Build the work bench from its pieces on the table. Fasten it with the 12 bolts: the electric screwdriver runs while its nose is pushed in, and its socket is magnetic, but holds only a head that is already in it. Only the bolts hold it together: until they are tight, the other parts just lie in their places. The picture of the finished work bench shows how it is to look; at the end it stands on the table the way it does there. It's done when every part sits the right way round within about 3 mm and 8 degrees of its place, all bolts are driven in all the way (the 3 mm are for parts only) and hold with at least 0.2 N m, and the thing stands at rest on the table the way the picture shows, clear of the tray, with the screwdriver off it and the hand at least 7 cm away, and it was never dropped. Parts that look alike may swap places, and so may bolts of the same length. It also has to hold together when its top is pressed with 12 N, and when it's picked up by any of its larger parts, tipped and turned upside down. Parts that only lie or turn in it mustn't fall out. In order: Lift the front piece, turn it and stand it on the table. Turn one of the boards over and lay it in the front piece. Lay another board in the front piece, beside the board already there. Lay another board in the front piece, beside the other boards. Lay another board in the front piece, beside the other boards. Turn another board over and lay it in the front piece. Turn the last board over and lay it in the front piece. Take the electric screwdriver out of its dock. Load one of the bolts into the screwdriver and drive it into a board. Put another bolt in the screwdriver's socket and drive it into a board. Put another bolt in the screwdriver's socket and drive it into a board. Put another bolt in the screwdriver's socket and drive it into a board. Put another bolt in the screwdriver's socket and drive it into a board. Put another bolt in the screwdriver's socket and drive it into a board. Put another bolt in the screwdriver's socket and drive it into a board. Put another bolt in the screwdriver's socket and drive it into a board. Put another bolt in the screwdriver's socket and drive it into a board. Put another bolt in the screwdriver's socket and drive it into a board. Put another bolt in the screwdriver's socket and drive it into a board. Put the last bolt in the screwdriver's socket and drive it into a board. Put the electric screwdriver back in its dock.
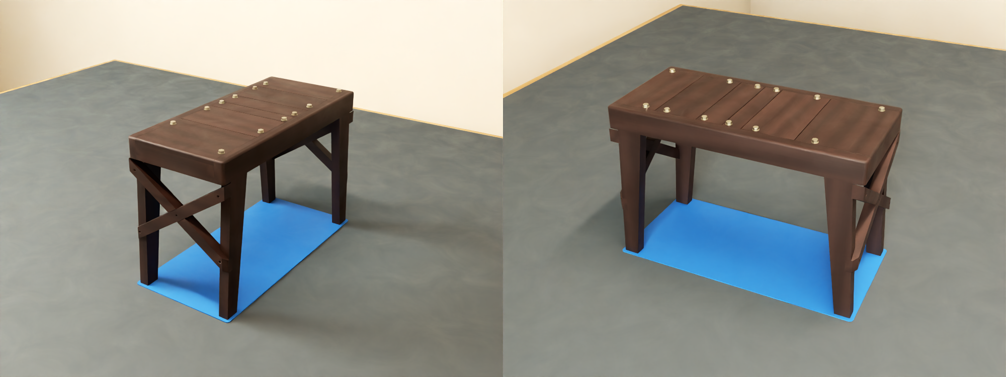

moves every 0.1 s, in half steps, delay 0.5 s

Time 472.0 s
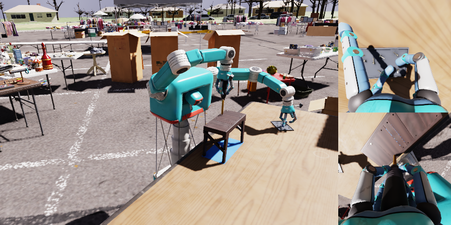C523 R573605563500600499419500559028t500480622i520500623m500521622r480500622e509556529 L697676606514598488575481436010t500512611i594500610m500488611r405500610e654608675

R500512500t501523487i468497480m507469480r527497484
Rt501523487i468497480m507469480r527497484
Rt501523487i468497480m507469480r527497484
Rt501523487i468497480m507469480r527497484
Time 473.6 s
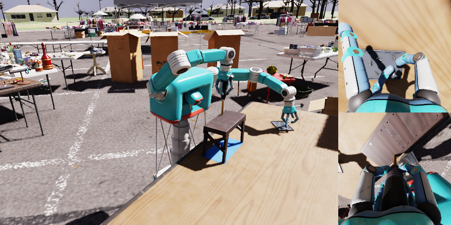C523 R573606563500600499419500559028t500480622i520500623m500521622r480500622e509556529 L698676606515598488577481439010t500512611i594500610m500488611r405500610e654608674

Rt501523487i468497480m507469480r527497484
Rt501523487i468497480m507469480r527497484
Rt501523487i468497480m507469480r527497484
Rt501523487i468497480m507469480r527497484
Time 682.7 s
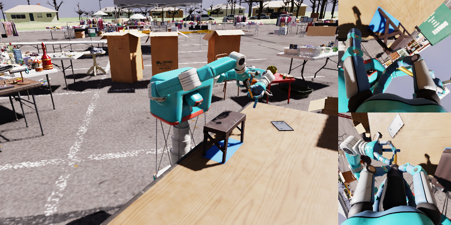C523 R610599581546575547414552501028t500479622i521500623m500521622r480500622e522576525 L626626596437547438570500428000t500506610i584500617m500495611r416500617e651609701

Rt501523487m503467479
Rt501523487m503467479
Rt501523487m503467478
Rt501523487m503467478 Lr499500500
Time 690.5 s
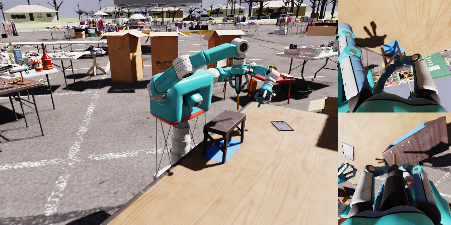C523 R586594545506600507410502544028t500479622i520500623m500521622r480500622e515561530 L645640602460579454591528469001t500508612i595500609m500493611r408500612e652601698

R491514491t501523487m503467478 L543540502528442498500t500502500m500497500
R497508498t501523487m503467478 L543542502524440498500
R499504502t501523487m503467478 L543542502520440497500
Rt501523487m503467478 L543542502518440499500
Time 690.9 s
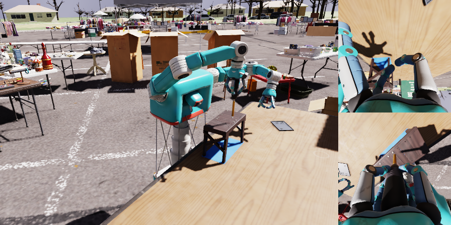C523 R580597534500600502418499557028t500479622i520500623m500521622r480500622e510562527 L655649602477592467595529513006t500510611i596500608m500491611r408500612e653600691

Rt501523487m503467478 L545540503514438501500
Rt501523487m503467478 L545540503512438501500
Rt501523487m503467478 L543540502508440503500
Rt501523487m503467478 L543542502506440505500
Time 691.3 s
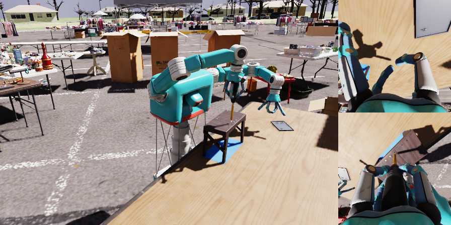C523 R579600533499600502419498558028t500479622i520500623m500521622r480500622e509563525 L665659603490597478579521557010t500512611i596500608m500488611r408500612e654601685

Rt501523487m503467478 L540536502505446504500
Rt501523487m503467478 L533528502503456502500
Rt501523487m503467478 L523520502500468503500
Rt501523487m503467478 L513512502499480502500
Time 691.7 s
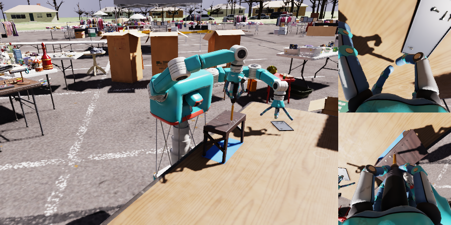C523 R579601533499600502419498558028t500479622i520500623m500521622r480500622e509563525 L675668603497599484544516588010t500512611i596500608m500488611r408500612e654605680

Rt501523487m503467478 L509504501500488500500
Rt501523487m503467478
Rt501523487m503467478
Rt501523487m503467478
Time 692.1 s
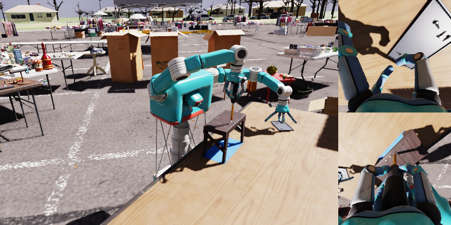C523 R579601533499600502419498558028t500479622i520500623m500521622r480500622e509563525 L682675603498599486512514598010t500512611i596500608m500488611r408500612e655608676

Rt501523487m503467478
Rt501523487m503467478
Rt501523487m503467478
Rt501523487m503467478
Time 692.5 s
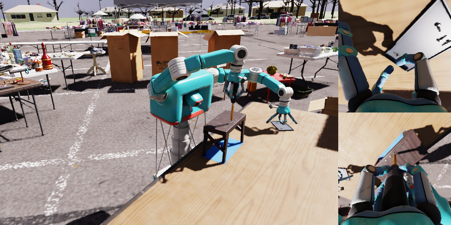C523 R579601533499600502419498558028t500479622i520500623m500521622r480500622e509563525 L684676603499599486506514599010t500512611i596500608m500488611r408500612e655609676

Rt501523487m503467478
Rt501523487m503467478
Rt501523487m503467478
Rm503467478
R497496500m503467478
R498498496500500497500m503467478
R499500494m503467478
R498502496m503467478
R498504499m503467478
R499504502m503467478
R499502502m503467478
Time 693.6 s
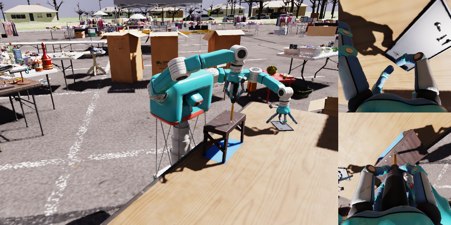C523 R579601532499600502419498558028t500479622i520500623m500521622r480500622e509563525 L684676603499599486507514599010t500512611i596500608m500488611r408500612e655609676

Rt501523487m503467478
Rt501523487m503467478
R497502500t501523487m503467478
Rt501523487m503467478
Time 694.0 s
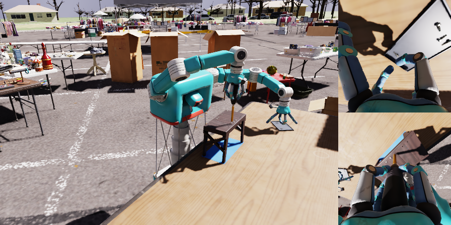C523 R579602531500600502419499558028t500479622i520500623m500521622r480500622e508564524 L684676603499599486507514599010t500512611i596500608m500488611r408500612e655609676

Rt501523487m503467478
R499498502t501523487m503467478
R499492502t501523487m503467478
Rt501523487m503467478
Rm503467478
R499498502m503467478
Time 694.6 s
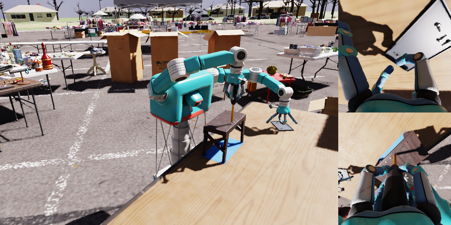C523 R579602531500600501419499558028t500479622i520500623m500521622r480500622e508564524 L684676604499599486507514599010t500512611i596500608m500488611r408500612e655609676

R499502502m503467478
R499502502t501523487m503467478
Rt501523487m503467478
Rt501523487m503467478
Rm503467478
Rm503467478
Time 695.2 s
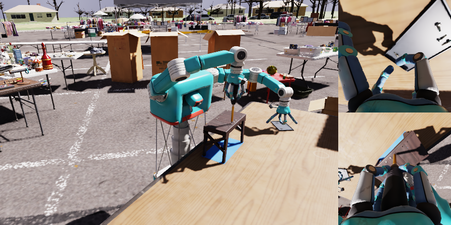C523 R579602532500600501419499558028t500479622i520500623m500521622r480500622e508564524 L684676604499599486507514599010t500512611i596500608m500488611r408500612e655609676

R499500502m503467478
R499496502m503467478
R499492502m503467478
Rt501523487m503467478
R499496502m503467478
R499500502t501523487m503467478
R497502500m503467478e497496500
R497502500t501523487m503467478
Rt501523487m503467478
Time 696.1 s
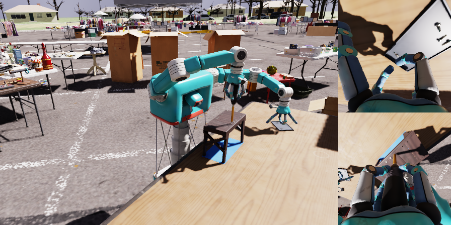C523 R579602531500600502419499558028t500479622i520500623m500521622r480500622e509564524 L684676603499599486507514599010t500512611i596500608m500488611r408500612e655609676

Rt501523487m503467478
Rt501523487m503467478
Rt501523487m503467478
R499498502t501523487m503467478
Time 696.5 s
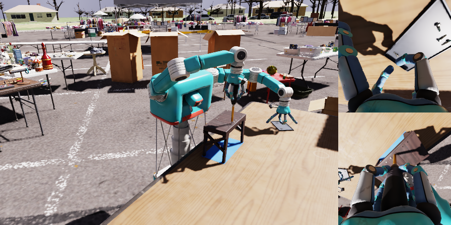C523 R579602531500600501419499558028t500479622i520500623m500521622r480500622e508563524 L684676604499599486507514599010t500512611i596500608m500488611r408500612e655609676

R499492502t501523487m503467478
Rt501523487m503467478
Rt501523487m503467478
R498498503t501523487m503467478
R498502503t501523487m503467478
R497502500t501523487m503467478
Rm503467478
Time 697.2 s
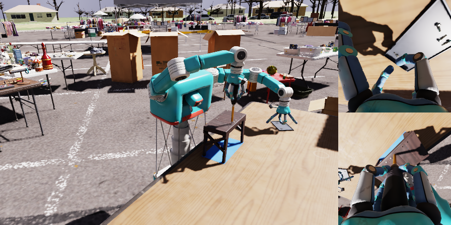C523 R579602531500600502419499558028t500479622i520500623m500521622r480500622e508563525 L684676603499599486507514599010t500512611i596500608m500488611r408500612e655609676

R499502502m503467478
R499502502m503467478
Rm503467478
Rm503467478
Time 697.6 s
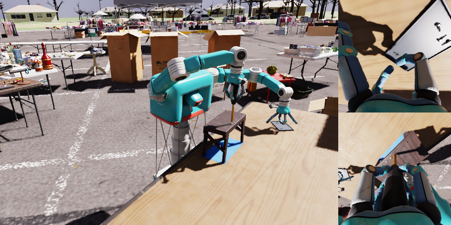C523 R579602532500600501419499558028t500479622i520500623m500521622r480500622e508563524 L684676604499599486507514599010t500512611i596500608m500488611r408500612e655609676

R499496502m503467478
R499492502m503467478
R499494502t501523487m503467477
R497496500t501523487m503467478
R499500502t501523487m503467478
R499502502t501523487m503467478
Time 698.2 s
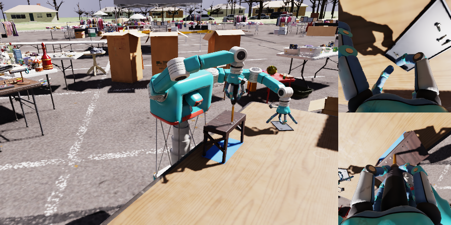C523 R579602531500600501419499558028t500479622i520500623m500521622r480500622e508563524 L684676604499599486507514599010t500512611i596500608m500488611r408500612e655609676

Rm503467478
Rm503467478
Rm503467478
R499502502m503467478
Rm503467478
